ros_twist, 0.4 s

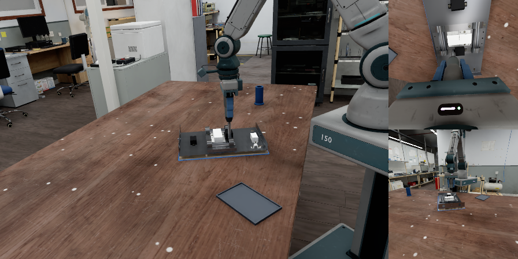R 280 -374 136, 0 0 -100, -51 -86 0, 34. Base. Camera 864 394 497, -45 -80 -40, -85 52 -7

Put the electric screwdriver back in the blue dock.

twist: {linear: {x: 0.002, y: 0.002, z: 0.023}, angular: {x: 0.00, y: 0.00, z: 0.00}}
gripper: {position: 0.000}
cmd_vel: {linear: {x: 0.000, y: 0.000}, angular: {z: 0.000}}
